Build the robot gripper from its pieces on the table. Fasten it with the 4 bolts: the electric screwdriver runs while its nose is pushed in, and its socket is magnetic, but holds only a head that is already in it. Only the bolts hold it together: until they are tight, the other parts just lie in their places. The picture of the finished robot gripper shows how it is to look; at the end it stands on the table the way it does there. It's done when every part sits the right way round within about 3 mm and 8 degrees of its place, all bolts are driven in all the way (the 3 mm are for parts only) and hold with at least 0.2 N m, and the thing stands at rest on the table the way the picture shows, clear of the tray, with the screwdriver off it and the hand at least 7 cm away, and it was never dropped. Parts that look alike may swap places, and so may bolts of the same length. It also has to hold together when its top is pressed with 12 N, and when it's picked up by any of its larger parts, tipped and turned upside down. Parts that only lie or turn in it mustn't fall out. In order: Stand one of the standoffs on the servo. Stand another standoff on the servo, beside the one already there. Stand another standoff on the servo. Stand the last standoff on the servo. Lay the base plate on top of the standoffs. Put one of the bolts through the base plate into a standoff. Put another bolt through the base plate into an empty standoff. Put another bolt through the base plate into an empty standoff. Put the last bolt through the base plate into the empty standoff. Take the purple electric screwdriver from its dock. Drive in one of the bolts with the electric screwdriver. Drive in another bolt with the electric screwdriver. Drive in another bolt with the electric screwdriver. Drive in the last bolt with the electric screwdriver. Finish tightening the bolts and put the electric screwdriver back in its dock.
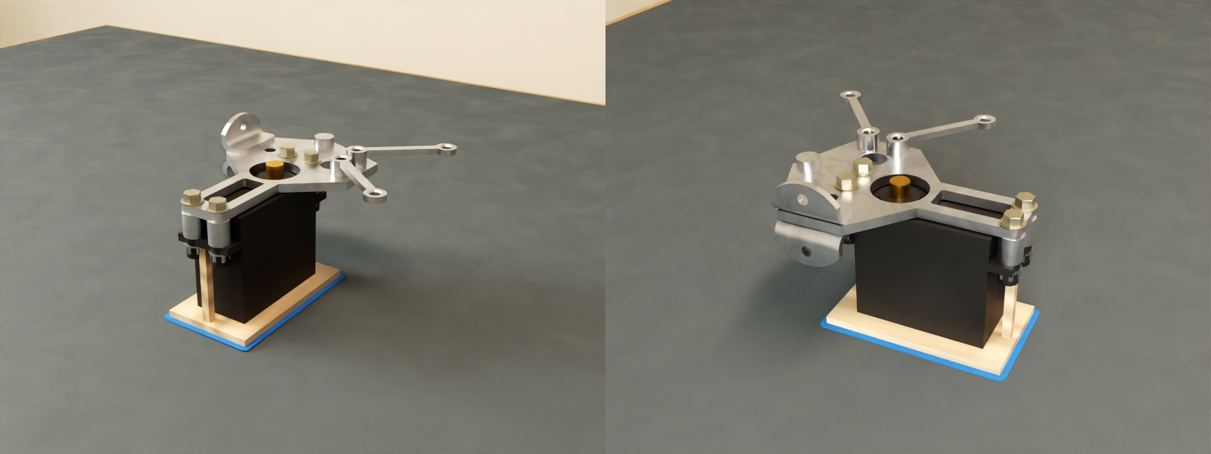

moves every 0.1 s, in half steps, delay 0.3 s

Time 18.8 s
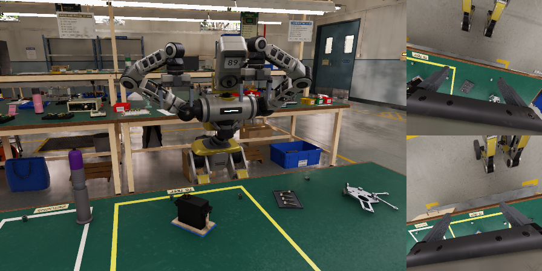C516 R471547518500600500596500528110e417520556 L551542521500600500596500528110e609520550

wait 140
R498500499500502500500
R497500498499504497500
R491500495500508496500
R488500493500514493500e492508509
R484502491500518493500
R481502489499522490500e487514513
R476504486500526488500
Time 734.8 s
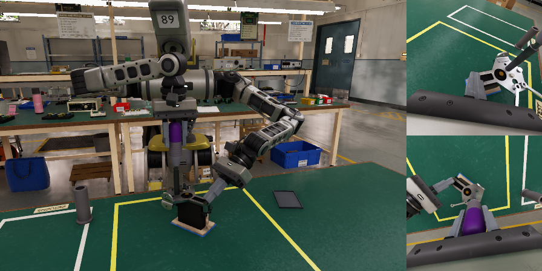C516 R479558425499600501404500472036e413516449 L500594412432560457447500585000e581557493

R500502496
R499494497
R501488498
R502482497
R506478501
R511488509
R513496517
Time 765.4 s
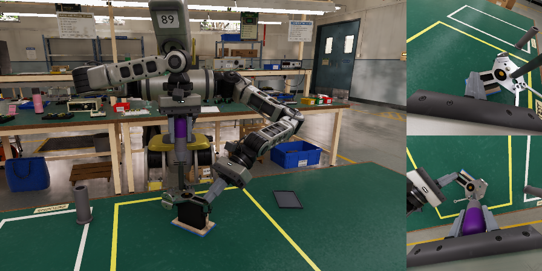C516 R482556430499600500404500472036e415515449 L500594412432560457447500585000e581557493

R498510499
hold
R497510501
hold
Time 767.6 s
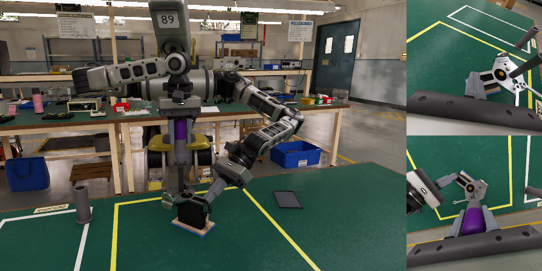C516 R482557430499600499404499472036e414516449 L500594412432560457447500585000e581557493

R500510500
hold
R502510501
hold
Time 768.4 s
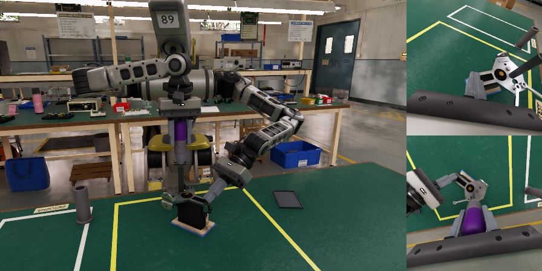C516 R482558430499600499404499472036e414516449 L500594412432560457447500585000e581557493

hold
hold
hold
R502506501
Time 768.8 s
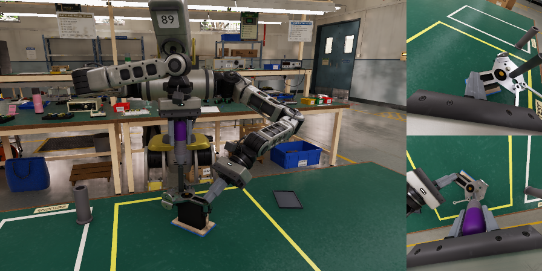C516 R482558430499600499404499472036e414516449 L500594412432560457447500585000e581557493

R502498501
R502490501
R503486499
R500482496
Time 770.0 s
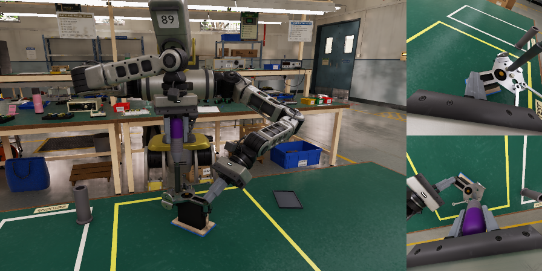C516 R480555426499600501404500472036e414515449 L500594412432560457447500585000e581557493

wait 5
R501500498
R501504498
R501510498
R501512498
hold
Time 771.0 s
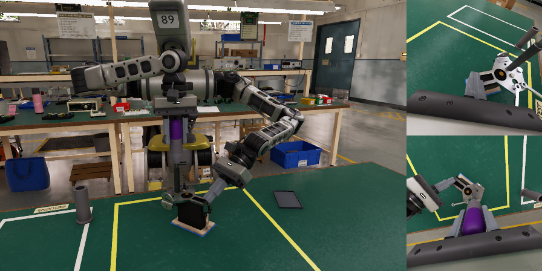C516 R480556426499600500404500472036e413515449 L500594412432560457447500585000e581557493

hold
R497510498
hold
hold
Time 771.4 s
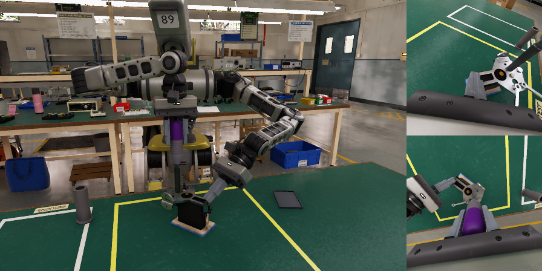C516 R480557426500600500404500472036e413515449 L500594412432560457447500585000e581557493

R497510501503500502500
hold
hold
hold
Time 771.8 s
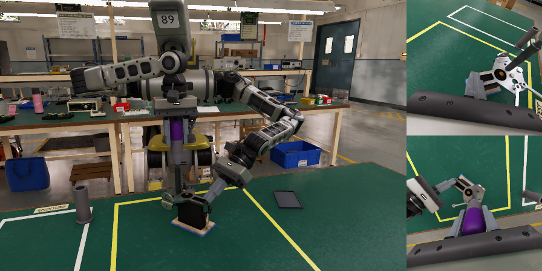C516 R480557425500600499404500472036e413516449 L500594412432560457447500585000e581557493

R501506498
hold
R503508499
hold
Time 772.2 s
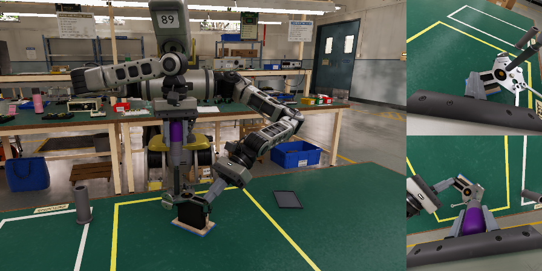C516 R479558425499600500404499472036e413516449 L500594412432560457447500585000e581557493

hold
hold
hold
hold
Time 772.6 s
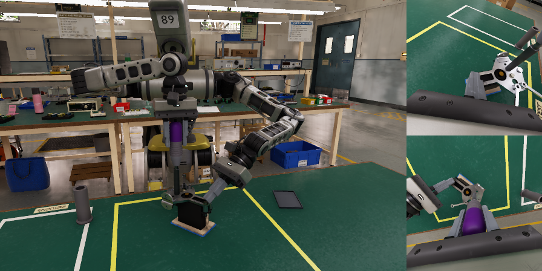C516 R479558425499600500404499472036e413516449 L500594412432560457447500585000e581557493

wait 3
R500508500
hold
R501510498
R503510499
hold
hold
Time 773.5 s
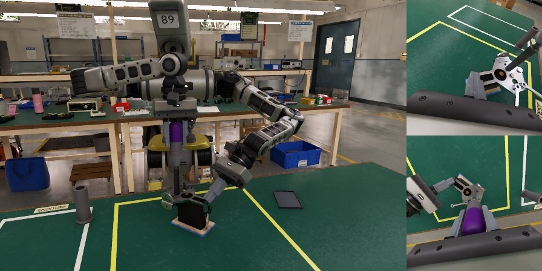C516 R479558426499600499404499471036e413516449 L500594412432560457447500585000e581557493

R501510498
hold
hold
hold
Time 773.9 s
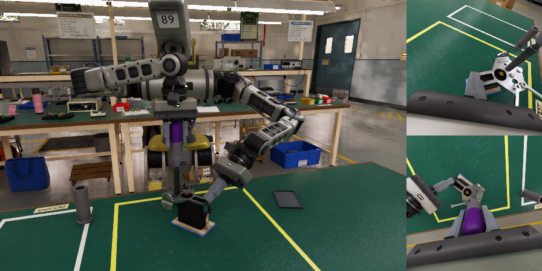C516 R479558426499600500404499472036e413516449 L500594412432560457447500585000e581557493

hold
hold
hold
hold
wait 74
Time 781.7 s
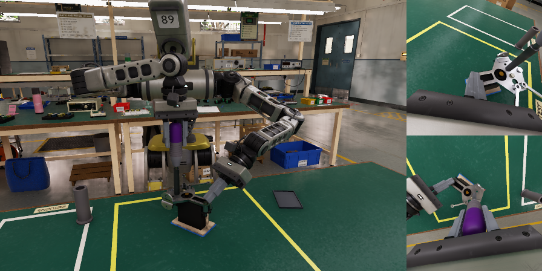C516 R479558425499600500404499472036e413516449 L500594412432560457447500585000e581557493

hold
hold
hold
hold
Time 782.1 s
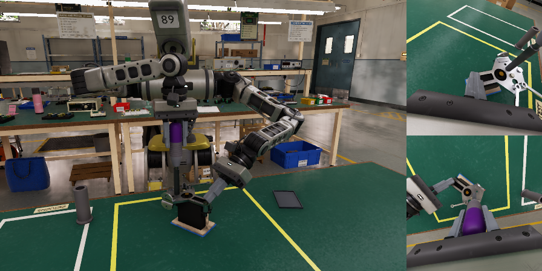C516 R479558425499600500404499472036e413516449 L500594412432560457447500585000e581557493

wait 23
R503500499
R504486498
R502478492
R499470486
R497472477
R497480473
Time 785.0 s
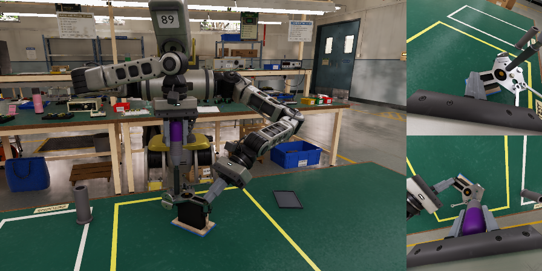C516 R480557425499600500404499472036e414516449 L500594412432560457447500585000e581557493

R504486470 L501506505
R511490469 L501488505505498496500
R517494471 L498468511510488494500
R522496474 L494450518515474490500
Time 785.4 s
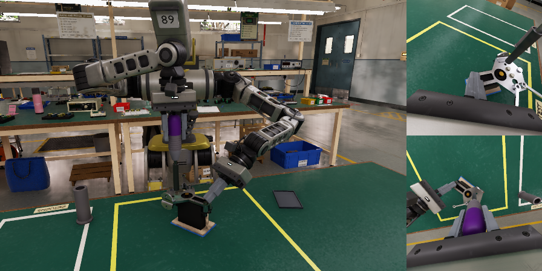C516 R479552421500600501404500472036e415513449 L500594412432560457447500585000e581557493

R527500478498500499500 L482462527520458486500e492482482
R530502481 L469480533524448484500
R531504486 L456498535523442485500
R530506488 L449512532517438487500
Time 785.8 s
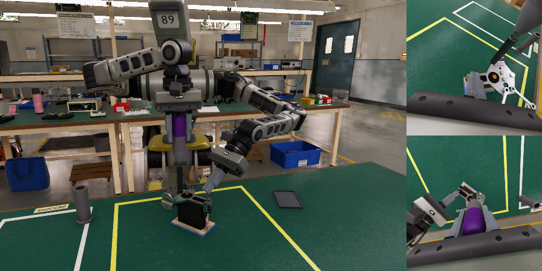C516 R483551414500600501404500472036e422512450 L499587415442568454436497577000e582553492

R531506490 L443520529513442489500
R533508496 L442524528511448490500
R535506500 L450520522507460492500
R536504502 L461516514503474495500
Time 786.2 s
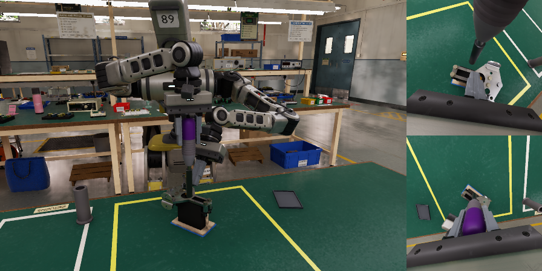C516 R490552411500600501404500472036e431512451 L490587422471579446410496543000e573555483

R535502504 L480510507502486497500
R531502507
R520502505498500499500
L500502500
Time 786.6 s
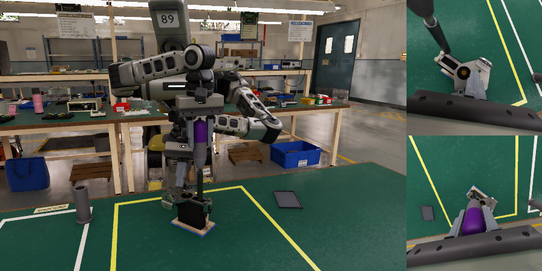C516 R497554411500600501404500472036e440512453 L480591426489583445402499518000e555559475

hold
hold
hold
hold
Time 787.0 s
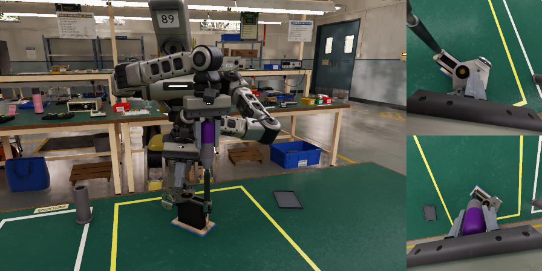C516 R501554412500600500404500472036e444512455 L480591426490583445401499517000e554560474

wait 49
L500500500498500499500
hold
L503504499496498500500
L503506499
L502508501
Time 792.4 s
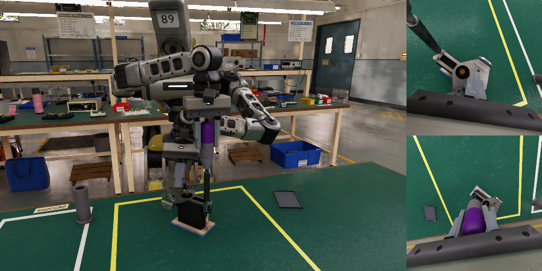C516 R501555412500600500404500472036e444512454 L480591426490582444401500517000e554560474

L501508503
L501508503
L502506501
L500506500
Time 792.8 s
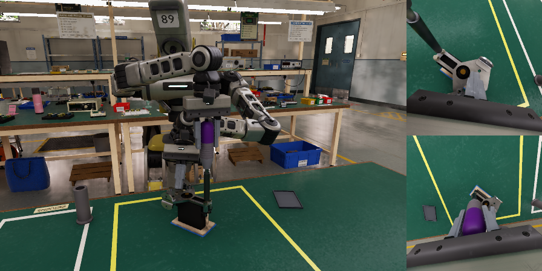C516 R501555412500600500404500472036e444512454 L480593426491582443401500516000e554560475

L499506502
L499506502
L501498503
hold
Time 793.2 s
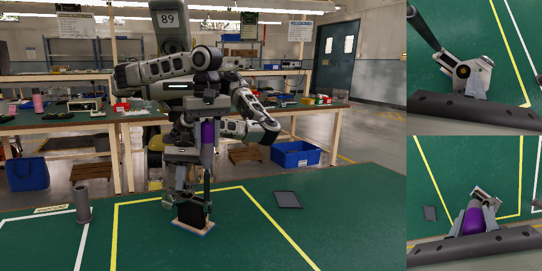C516 R501555412500600500404500472036e444512454 L480594426491581443401500516000e554561475

hold
L500500500
hold
hold
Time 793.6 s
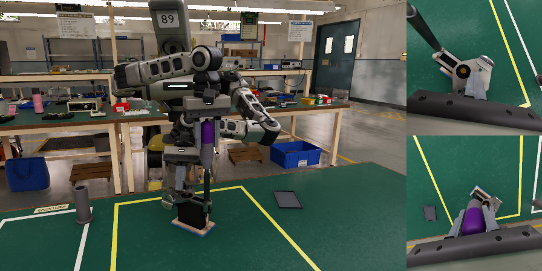C516 R501555412500600500404500472036e444512454 L480594426491581443401500516000e554561475

hold
hold
L499500502
L499504502
L499510502
L501514503
L501516503
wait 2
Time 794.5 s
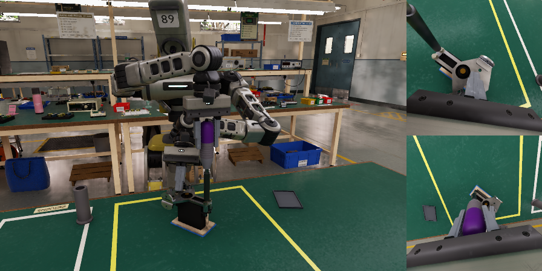C516 R501554412500600500404500472036e444512454 L480594426490581442401500516000e554561476

hold
hold
L503516499
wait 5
Le496520511
hold
hold
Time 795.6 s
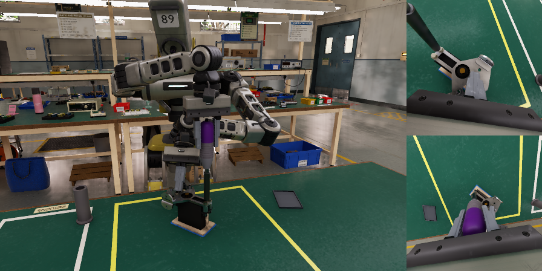C516 R501554412500600500404500472036e444512454 L480594426490581442401500517000e554562476

hold
hold
hold
hold
